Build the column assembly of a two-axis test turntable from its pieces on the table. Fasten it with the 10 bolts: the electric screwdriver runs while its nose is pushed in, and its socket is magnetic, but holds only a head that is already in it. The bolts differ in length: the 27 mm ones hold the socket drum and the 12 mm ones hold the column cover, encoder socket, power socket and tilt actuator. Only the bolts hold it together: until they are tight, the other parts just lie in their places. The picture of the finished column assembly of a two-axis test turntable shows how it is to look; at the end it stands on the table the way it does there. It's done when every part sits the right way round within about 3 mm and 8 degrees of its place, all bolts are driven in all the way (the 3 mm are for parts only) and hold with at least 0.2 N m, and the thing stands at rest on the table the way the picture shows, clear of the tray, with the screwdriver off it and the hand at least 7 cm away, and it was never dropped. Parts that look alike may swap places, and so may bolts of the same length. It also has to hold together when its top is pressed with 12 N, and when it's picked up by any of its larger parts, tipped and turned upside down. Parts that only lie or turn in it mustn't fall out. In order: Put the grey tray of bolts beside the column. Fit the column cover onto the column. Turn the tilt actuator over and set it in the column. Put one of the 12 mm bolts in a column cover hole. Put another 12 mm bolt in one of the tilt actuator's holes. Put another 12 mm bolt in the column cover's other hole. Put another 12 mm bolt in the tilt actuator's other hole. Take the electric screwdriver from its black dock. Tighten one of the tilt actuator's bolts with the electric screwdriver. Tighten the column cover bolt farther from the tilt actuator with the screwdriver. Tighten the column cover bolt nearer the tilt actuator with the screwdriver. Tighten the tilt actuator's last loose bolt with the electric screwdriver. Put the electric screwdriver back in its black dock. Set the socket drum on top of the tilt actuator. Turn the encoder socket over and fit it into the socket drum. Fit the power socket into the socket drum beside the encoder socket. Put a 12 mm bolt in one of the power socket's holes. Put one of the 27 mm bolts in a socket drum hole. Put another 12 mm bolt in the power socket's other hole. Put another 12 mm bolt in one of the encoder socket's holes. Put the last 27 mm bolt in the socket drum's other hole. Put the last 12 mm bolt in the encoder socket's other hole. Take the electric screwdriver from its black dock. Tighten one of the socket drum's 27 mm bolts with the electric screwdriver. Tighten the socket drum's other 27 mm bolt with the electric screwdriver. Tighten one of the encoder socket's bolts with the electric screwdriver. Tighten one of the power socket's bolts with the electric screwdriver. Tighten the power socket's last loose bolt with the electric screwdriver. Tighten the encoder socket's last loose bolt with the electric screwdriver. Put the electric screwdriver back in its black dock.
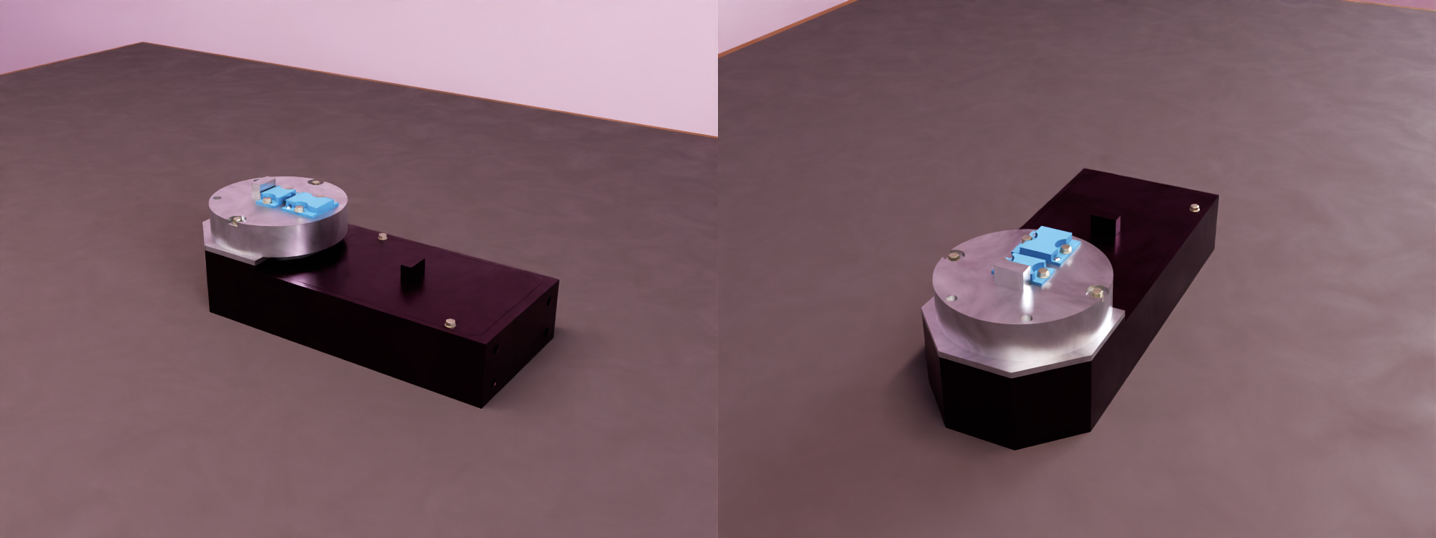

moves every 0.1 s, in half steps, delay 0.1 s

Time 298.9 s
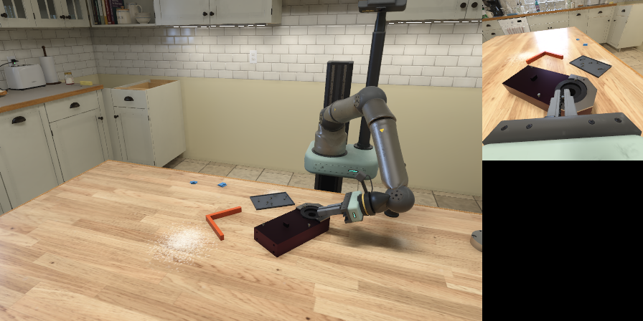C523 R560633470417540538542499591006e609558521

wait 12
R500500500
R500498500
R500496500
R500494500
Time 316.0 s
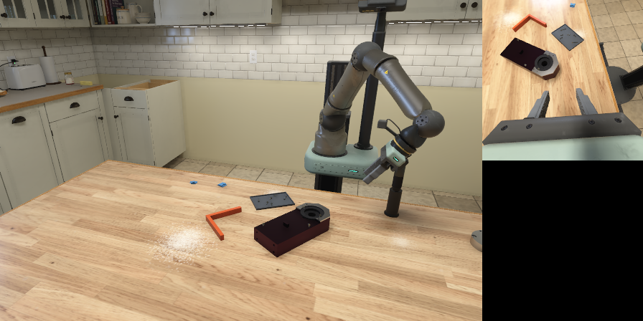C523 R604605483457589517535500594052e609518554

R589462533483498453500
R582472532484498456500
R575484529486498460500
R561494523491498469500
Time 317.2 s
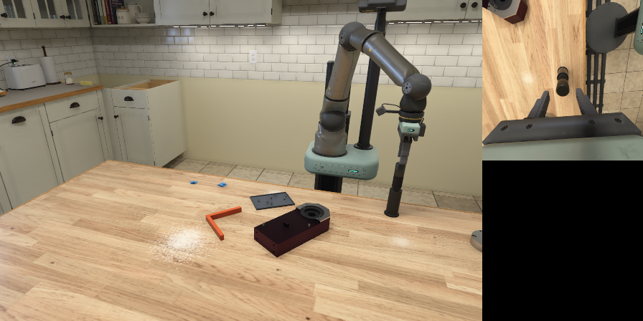C523 R629599493499600501533500594052e605507573

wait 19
R500504500
R500516500
R500530500
R500550500
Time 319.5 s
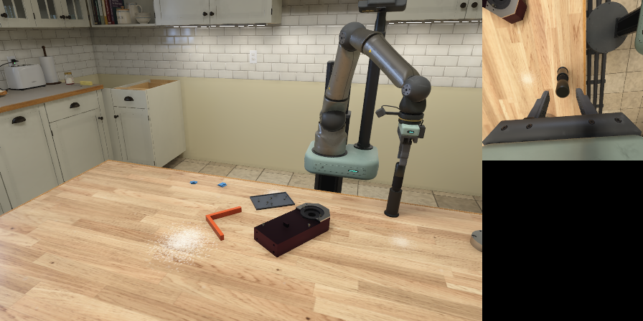C523 R629604493499600501533500594052e605508571

R500564500
R500566500
R498558501
R498540501
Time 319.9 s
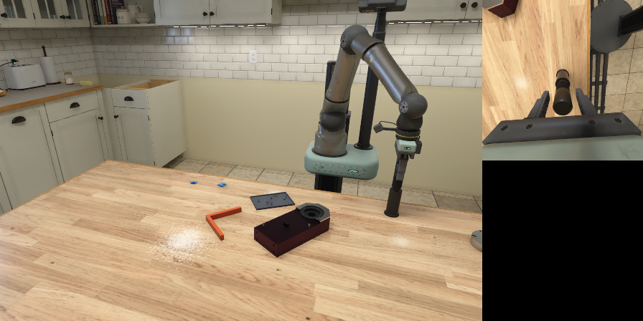C523 R629618493499600501533499594052e605511565

R500522500
R500512500
R500508500
hold
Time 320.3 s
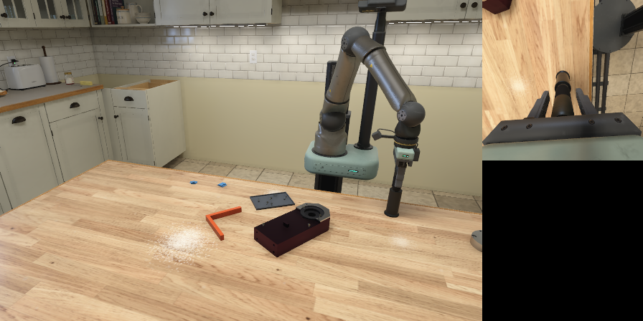C523 R629620493499600501533500594052e605512564

hold
R500500500500500500460
R500500500500500500460
R500500500500500500460
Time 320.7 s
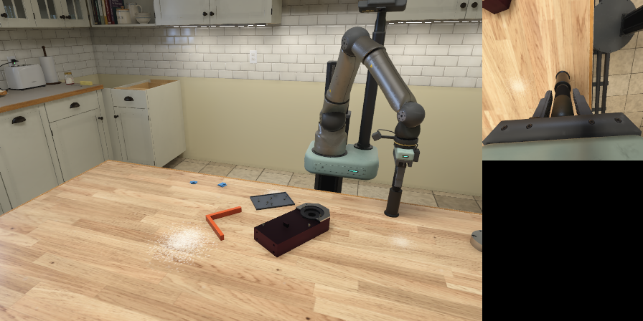C523 R629620493499600501533500594030e605512564

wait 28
R500498500
R500490500
R500478500
R500460500
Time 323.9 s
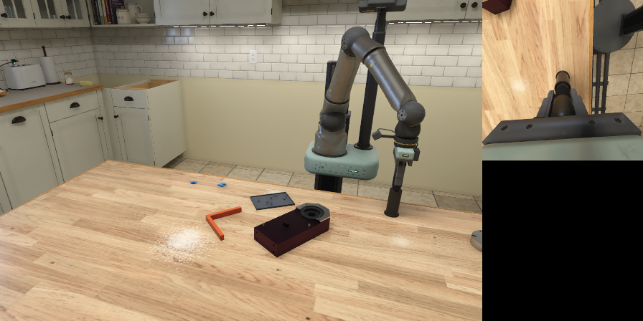C523 R629617493499600501533500594030e605511565

R500448500
R500436500
R500430500
R495428498
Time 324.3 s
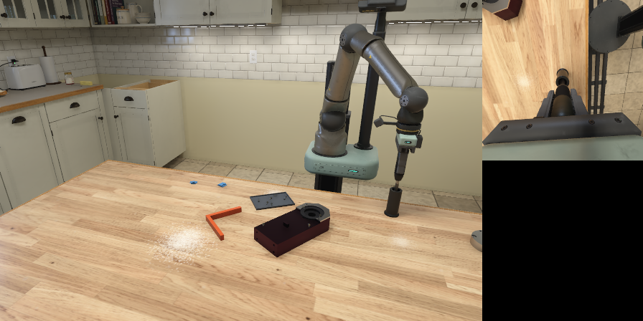C523 R629605493499600500533500594030e605508571

R484434495
R467444488
R450456481
R431470475
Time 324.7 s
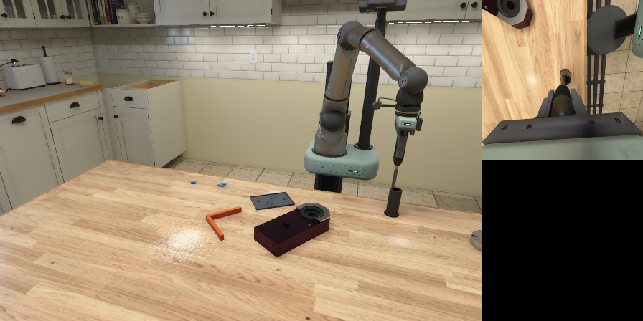C523 R620591490500600501533500594030e603507574

R417484470
R409494468
R405500468
R407506467
